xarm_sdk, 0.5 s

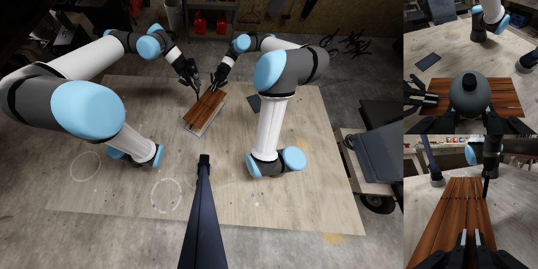R 506 -33 145, -75 44 -49, 50 86 0, 10. L 416 72 270, -36 -65 -67, -87 50 -1, 31. Camera -104 4 839, 37 3 -93, 7 -100 0
right.set_servo_cartesian([505.6, -33.0, 145.4, 179.9, -60.5, 149.8])
right.set_gripper_position(99)
left.set_servo_cartesian([416.5, 72.4, 270.1, -178.8, -47.7, -120.7])
left.set_gripper_position(307)

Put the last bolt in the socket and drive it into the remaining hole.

right.set_servo_cartesian([505.7, -32.9, 143.1, 180.0, -60.3, 149.7])
left.set_servo_cartesian([416.5, 72.4, 267.1, -178.7, -47.8, -120.8])
left.set_gripper_position(102)
